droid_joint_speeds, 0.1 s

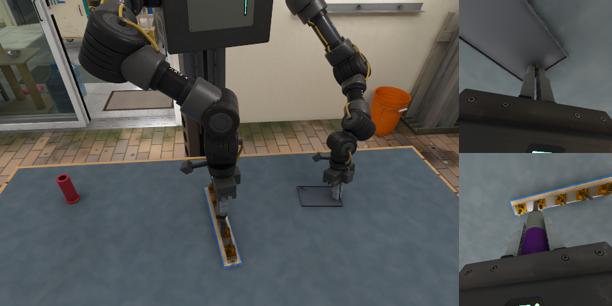R joints 86 15 -120 84 -59 0 77, 536 -154 188, 0 0 -100, -99 13 0, 31. L joints 36 32 -62 71 -51 -44 112, 516 298 18, 22 6 -97, -22 97 1, 6. Torso joints 909. Camera 1005 -327 777, -71 29 -64, 37 93 1

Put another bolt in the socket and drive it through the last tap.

[-0.04, 0.00, -0.01, -0.03, 0.02, -0.01, -0.03, 1.00, 0.00, 0.00, 0.00, 0.03, -0.02, -0.05, 0.03, 0.93, 0.000]
